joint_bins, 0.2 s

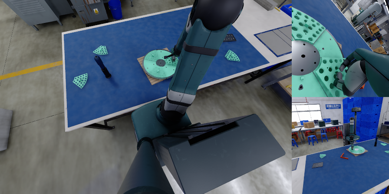R joints 32 21 130 -9 -14, 470 -243 40, -5 -14 -99, 94 -35 0, 0, tips 18 36 106, 19 55 108, 6 45 65. Torso joints 510. Base. Camera -7 155 676, 34 -12 -93, -33 -95 0

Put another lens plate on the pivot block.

128 128 128 127 132 0 128 128 128 128 128 128 128 128 128 128 128 128 128
